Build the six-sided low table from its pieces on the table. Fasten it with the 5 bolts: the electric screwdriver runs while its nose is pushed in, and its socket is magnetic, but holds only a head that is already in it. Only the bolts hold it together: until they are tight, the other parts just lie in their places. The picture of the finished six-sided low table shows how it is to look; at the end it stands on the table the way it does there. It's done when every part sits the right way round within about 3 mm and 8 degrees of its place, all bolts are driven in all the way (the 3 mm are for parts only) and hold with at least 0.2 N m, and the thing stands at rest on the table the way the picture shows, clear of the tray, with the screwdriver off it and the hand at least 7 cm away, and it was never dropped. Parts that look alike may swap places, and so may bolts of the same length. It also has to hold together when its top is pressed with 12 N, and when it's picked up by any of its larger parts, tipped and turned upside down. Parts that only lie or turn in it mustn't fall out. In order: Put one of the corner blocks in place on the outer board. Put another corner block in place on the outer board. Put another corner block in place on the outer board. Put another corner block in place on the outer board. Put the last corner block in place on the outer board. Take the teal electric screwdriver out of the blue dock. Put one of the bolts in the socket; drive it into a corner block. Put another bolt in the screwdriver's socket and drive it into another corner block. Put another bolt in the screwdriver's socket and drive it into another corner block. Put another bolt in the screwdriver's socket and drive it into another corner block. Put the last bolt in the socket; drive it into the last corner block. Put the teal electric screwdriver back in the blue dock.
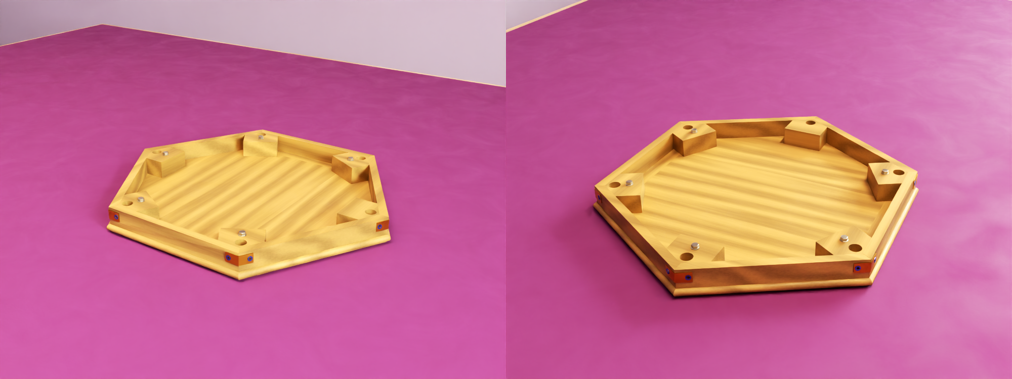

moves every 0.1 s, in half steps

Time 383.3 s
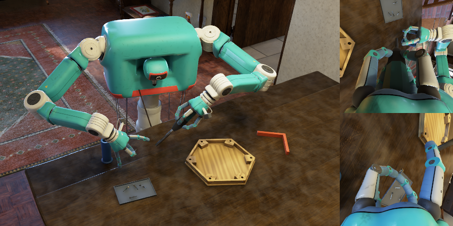C536 R469757532564575518541486410000t500496611i576500622m500506611r418500619e372720557 L515723539432571481465446423026t500520622i520500622m500480623r480500622e604702596

R563488514 Li460493466m498542466r542493463
R566492496 Li460493466m498542465r542493463
R554492493500500500500 Li460493466m498542465r542493463
R538494490 Li460493466m498542466r542493463
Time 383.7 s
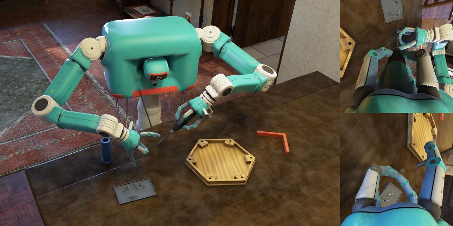C536 R481755533568571520542485411000t500496611i575500622m500506611r418500619e381724553 L515724539432571481465446423026t500520622i520500622m500480622r480500622e604702596

R526492489 Li460493466m498542466r542493463
R515492492 Li460493466m498542466r542493463
R507494498 Li460493466m498542465r542493463
Li460493466m498542465r542493463
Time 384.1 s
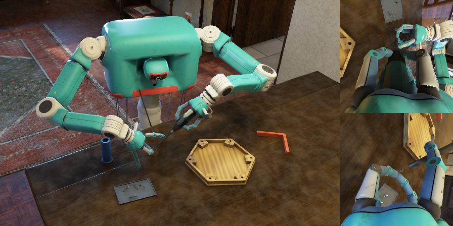C536 R486754530568571520542485411000t500496611i575500622m500506611r418500619e385724551 L515724539432571481465446423026t500520622i520500622m500480623r480500622e604702596

Li460493466m498542466r542493463
Li460493466m498542466r542493463
Li460493466m498542466r542493463
Li460493466m498542465r542493463
Li460493466m498542465r542493463
Li460493466m498542466r542493463
Li460493466m498542466r542493463
Li460493466m498542466r542493463
Li460493466m498542465r542493463
Li460493466m498542465r542493463
Li460493466m498542466r542493463
Li460493466m498542466r542493463
Rt500505496 Li460493466m498542466r542493463
Li460493466m498542465r542493463
Li460493466m498542465r542493463
Li460493466m498542466r542493463
Li460493466m498542466r542493463
Li460493466m498542466r542493463
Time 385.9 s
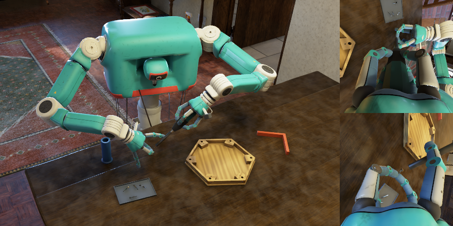C536 R486754530568571520542485411000t500496611i575500622m500506611r417500619e385724551 L515724539432571481465446423026t500520622i520500622m500480623r480500622e604702596

Li460493466m498542465r542493463
Li460493466m498542465r542493463
Li460493466m498542466r542493463
Li460493466m498542466r542493463
Li460493466m498542466r542493463
Li460493466m498542465r542493463
Li460493466m498542465r542493463
Li460493466m498542466r542493463
Li460493466m498542466r542493463
Li460493466m498542466r542493463
Li460493466m498542465r542493463
Li460493466m498542465r542493463
